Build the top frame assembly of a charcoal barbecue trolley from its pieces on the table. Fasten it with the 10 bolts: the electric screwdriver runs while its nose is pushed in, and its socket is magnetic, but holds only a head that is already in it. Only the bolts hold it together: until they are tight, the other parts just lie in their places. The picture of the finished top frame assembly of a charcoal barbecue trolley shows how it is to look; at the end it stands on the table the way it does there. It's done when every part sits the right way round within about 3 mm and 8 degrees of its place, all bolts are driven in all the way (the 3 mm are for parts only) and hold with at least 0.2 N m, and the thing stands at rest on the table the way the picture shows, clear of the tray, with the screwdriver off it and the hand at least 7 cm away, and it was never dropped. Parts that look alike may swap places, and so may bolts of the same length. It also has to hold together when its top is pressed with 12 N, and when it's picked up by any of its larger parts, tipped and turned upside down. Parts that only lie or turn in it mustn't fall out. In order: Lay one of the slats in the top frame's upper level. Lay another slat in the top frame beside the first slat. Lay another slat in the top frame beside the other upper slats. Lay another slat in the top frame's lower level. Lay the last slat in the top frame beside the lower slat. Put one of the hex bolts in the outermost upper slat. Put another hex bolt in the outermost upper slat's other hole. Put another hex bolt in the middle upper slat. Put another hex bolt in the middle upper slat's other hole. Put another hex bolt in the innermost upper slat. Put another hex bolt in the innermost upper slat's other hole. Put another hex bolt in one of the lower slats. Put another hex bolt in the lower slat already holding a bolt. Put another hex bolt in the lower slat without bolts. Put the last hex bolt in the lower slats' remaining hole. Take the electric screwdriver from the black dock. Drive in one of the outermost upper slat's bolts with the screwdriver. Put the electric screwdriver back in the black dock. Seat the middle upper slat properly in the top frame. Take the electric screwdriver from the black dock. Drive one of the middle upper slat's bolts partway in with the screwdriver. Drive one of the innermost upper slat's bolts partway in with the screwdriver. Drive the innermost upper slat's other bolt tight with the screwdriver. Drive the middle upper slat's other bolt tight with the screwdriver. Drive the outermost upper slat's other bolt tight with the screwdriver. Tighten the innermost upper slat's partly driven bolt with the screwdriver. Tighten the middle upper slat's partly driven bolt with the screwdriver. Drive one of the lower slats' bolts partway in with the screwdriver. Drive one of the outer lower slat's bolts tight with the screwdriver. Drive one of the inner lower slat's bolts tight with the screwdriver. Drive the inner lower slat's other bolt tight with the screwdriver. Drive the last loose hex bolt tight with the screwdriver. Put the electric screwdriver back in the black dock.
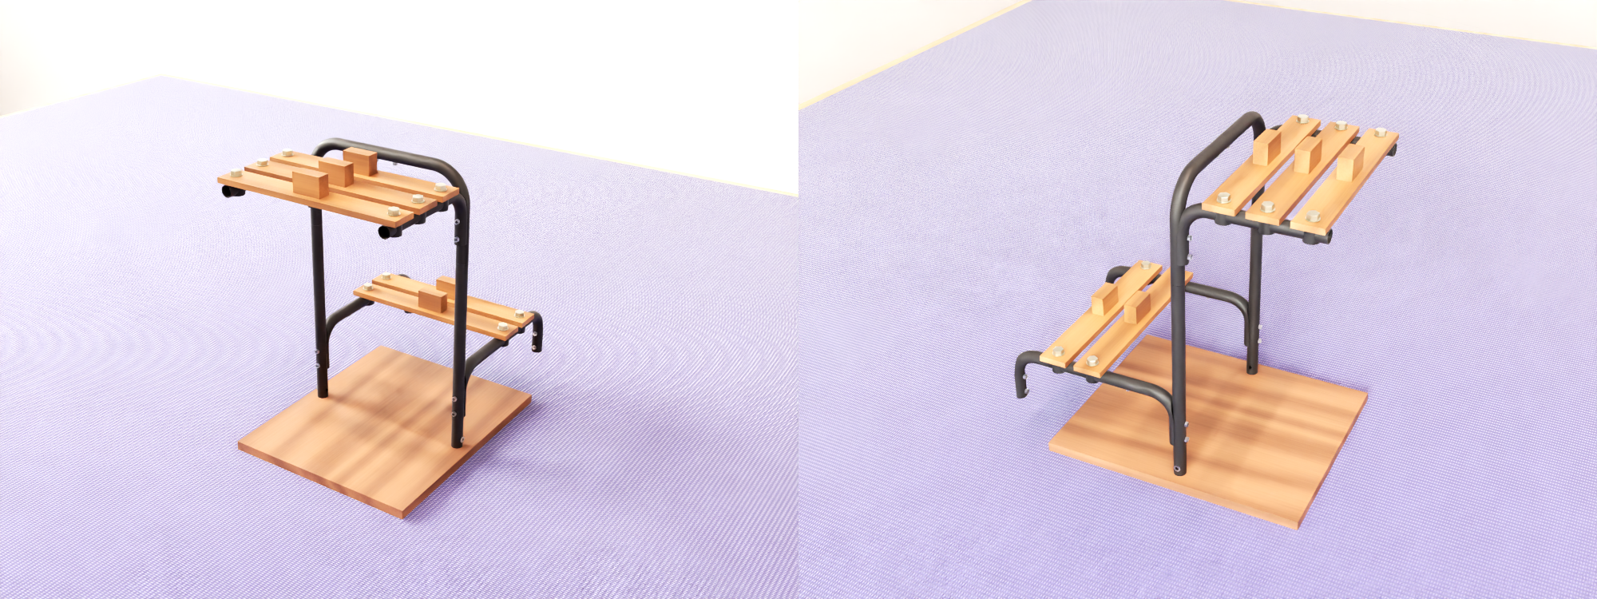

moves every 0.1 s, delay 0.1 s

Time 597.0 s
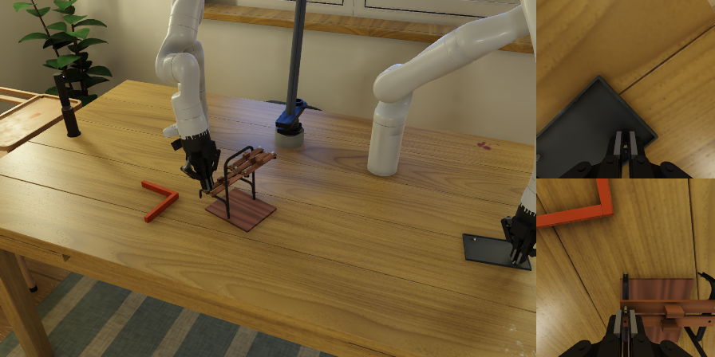C534 R460680510513598488567501575006e457541570 L654696456500600499551499414006e652561511

L504499511
L503501509
L502502505
L501501502500500500515
L500500500500500500505
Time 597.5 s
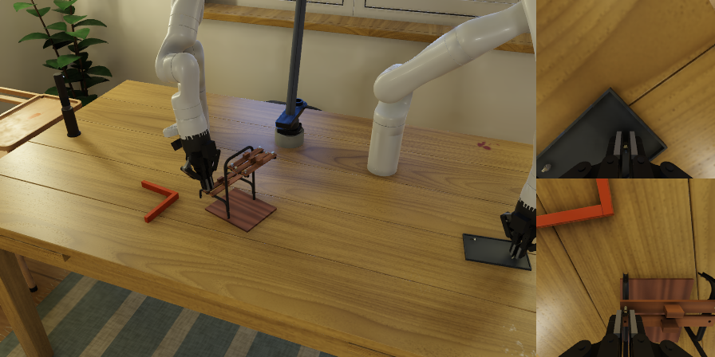C534 R460680510513598488567501575006e457541570 L655696460500600499551499414006e652560514

L500500500
hold
hold
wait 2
L497499498
L492498495
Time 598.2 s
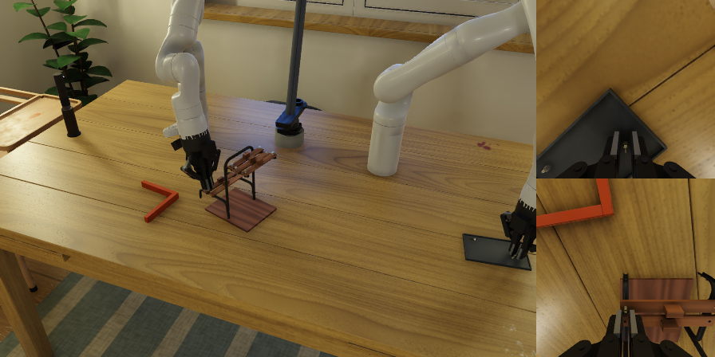C534 R460680510513598488567501575006e457541570 L655696460500600499551499414011e652560514

L489498493
L489499493
L493500495
hold
hold
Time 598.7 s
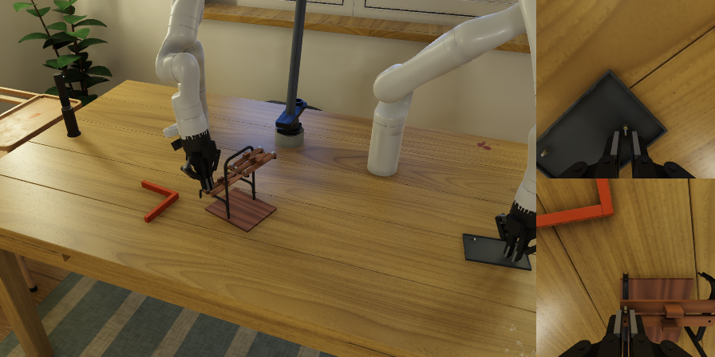C534 R460680510513598488567501575006e457541570 L651695457500600499551499414011e650560512

hold
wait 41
R500502500 L500501500500499500500
R500504500 L500501500500498500500
L500502500500498500500
L500503500
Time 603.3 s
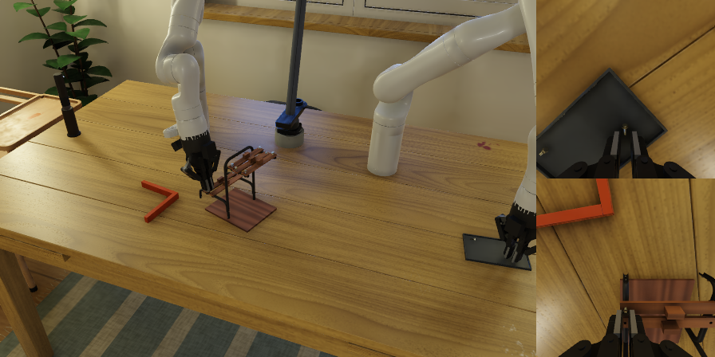C534 R460681510512598488566501575006e457542569 L651696457500600499552499415011e650560511

hold
hold
hold
hold
hold
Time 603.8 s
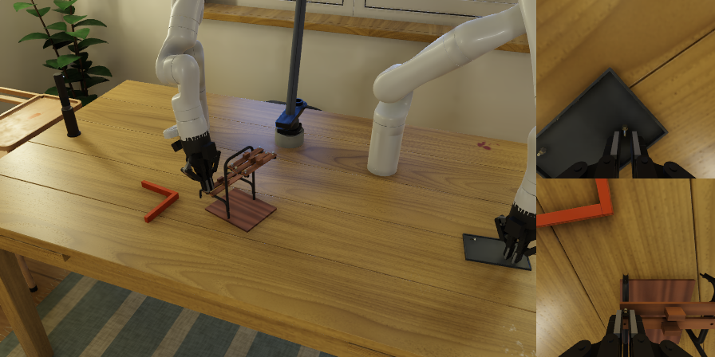C534 R460681510513598488567501575006e457542569 L651696457500600499553499415011e650560511

hold
hold
hold
hold
hold
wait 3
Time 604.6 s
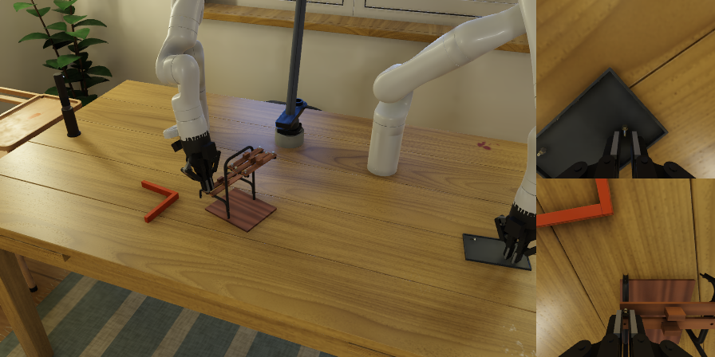C534 R460681510513598488567501575006e457542569 L651696457500600499553499415011e650560511

hold
hold
hold
hold
hold
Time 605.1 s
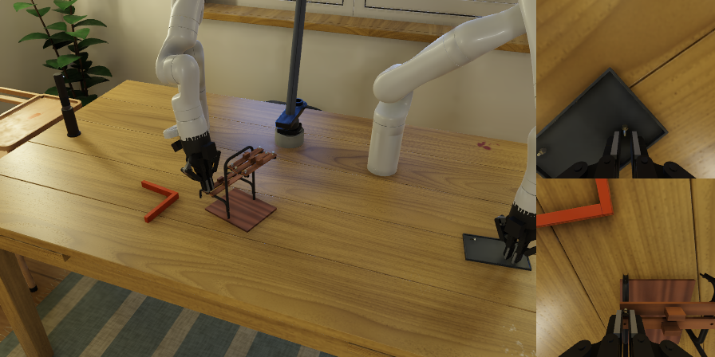C534 R460681510513598488567501575006e457542569 L651696457500600499553499415011e650560511

hold
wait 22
R500500500500500500515 L500501500500500500494
R500500500500500500508 L500501500500500500494
L500501500500500500494
L500501500
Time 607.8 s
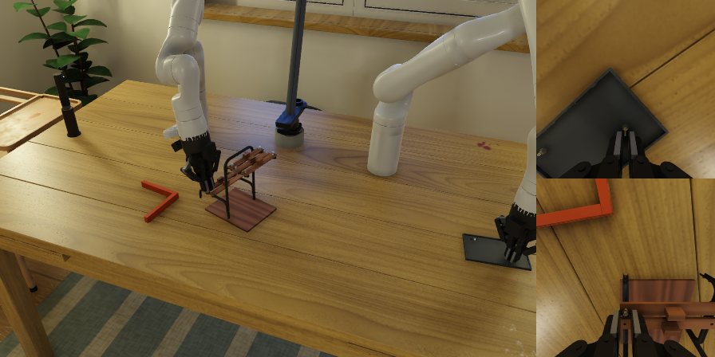C534 R460681510513598488567501575019e457542569 L651696457500600499553499415003e650560511

hold
hold
hold
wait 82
L500500500
R499495501 L500495500
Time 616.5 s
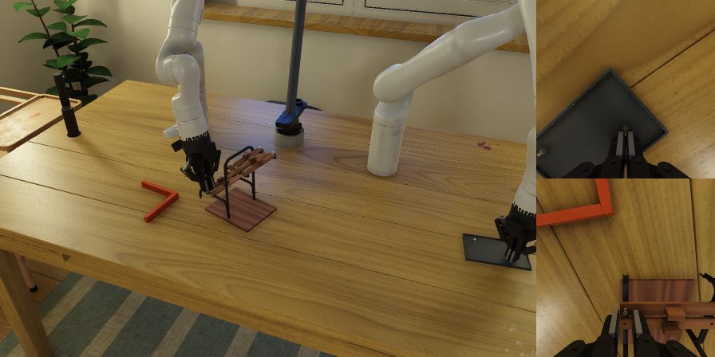C534 R460681510513598488567501575014e457542569 L651696457500600499553499415002e650560511

R499488502 L500487501500501500500
R500478502 L498477501500506501500
R502471503500500499500 L494473504502513502500
R507464501500500498500 L488479508504523503500e515502516
R513462500501500497504 L483488511505531505500e531518515
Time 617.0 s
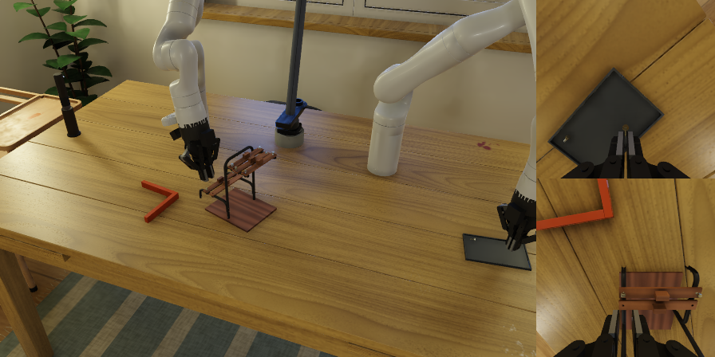C534 R460671511514598487567500575014e456538576 L649687458499600501541501409002e649556516

R517461499500500497500 L482495513505533506500e536526511
R517463499500500496500 L483496511504532506500
R520466498501499496500 L483497511504531506500
R525471498501499495500 L483497511503531507500
R531474498500500494500 L483497512503530508500
